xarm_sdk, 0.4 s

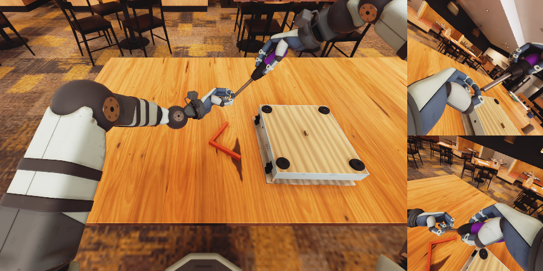R 600 -164 298, -14 48 -87, 97 23 -3, 25, tips 13 16 105, 18 53 105, 3 54 105, -11 48 102. L 595 -104 194, -10 -100 1, -99 10 2, 0, tips 15 -33 90, 16 -43 92, 6 -36 57, -8 -35 51. Base. Head 0 50. Camera 133 -1 558, 64 0 -77, 0 -100 0
right.set_servo_cartesian([600.4, -164.4, 298.0, -178.1, -30.0, 102.1])
right.set_gripper_position(261)
right.move_thumb(12.6, 16.1, 105.0)
right.move_index(17.6, 52.6, 105.2)
right.move_middle(3.2, 54.3, 104.9)
right.move_ring(-10.9, 48.4, 102.2)
left.set_servo_cartesian([595.3, -103.8, 194.0, 66.5, -88.8, 17.8])
left.set_gripper_position(0)
left.move_thumb(15.0, -32.7, 90.5)
left.move_index(15.9, -42.8, 91.9)
left.move_middle(5.7, -36.4, 57.0)
left.move_ring(-8.1, -34.8, 50.5)
base.move(0.0, 0.0, 0.0)
head.move(0.0, 49.9)

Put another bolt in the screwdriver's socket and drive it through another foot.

right.set_servo_cartesian([600.3, -164.5, 298.3, -178.0, -29.9, 102.1])
right.set_gripper_position(102)
right.move_thumb(13.4, 37.2, 99.9)
right.move_index(17.4, 43.3, 102.1)
right.move_middle(4.4, 44.4, 100.1)
right.move_ring(-10.9, 48.7, 102.2)
left.set_servo_cartesian([594.2, -99.7, 198.0, 152.1, -75.1, -64.9])
left.move_thumb(15.6, -35.7, 88.6)
left.move_index(16.4, -41.1, 90.0)
left.move_middle(5.6, -36.4, 57.8)
left.move_ring(-8.1, -34.9, 50.5)
base.move(0.2, -0.1, 0.0)
